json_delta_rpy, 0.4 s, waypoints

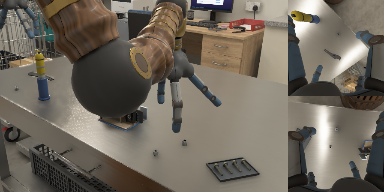R 506 -312 122, 0 -1 -100, 66 75 -1, 166, tips 0 -94 179, 146 0 158, 0 92 179, -146 0 158. L 496 472 239, 0 1 -100, -100 9 0, 166, tips 0 94 179, 146 0 158, 0 -92 179, -146 0 157. Base. Camera -151 -767 488, 71 59 -37, 64 -77 1

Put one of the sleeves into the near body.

{"right": {"position": {"x": -15.0, "y": 0.8, "z": -11.5}, "rotation": {"roll": 0.2, "pitch": -0.1, "yaw": 15.6}, "grip": 0.72, "thumb": {"thumb_x": 0.0, "thumb_y": 11.0, "thumb_z": 0.0}, "index": {"index_x": 0.0, "index_y": 0.0, "index_z": 0.1}, "middle": {"middle_x": 0.0, "middle_y": -18.0, "middle_z": 0.0}, "ring": {"ring_x": 0.0, "ring_y": 0.0, "ring_z": 0.1}}, "left": {"position": {"x": -20.3, "y": 0.6, "z": -15.3}, "rotation": {"roll": -0.4, "pitch": 0.1, "yaw": -4.2}, "grip": 0.72, "thumb": {"thumb_x": 0.0, "thumb_y": -11.0, "thumb_z": 0.0}, "index": {"index_x": -0.6, "index_y": 0.0, "index_z": 0.5}, "middle": {"middle_x": 0.0, "middle_y": 17.8, "middle_z": 0.0}, "ring": {"ring_x": -0.2, "ring_y": 0.0, "ring_z": 0.0}}, "base": {"forward": 0.7, "left": 0.4, "turn_left": 0.0}}
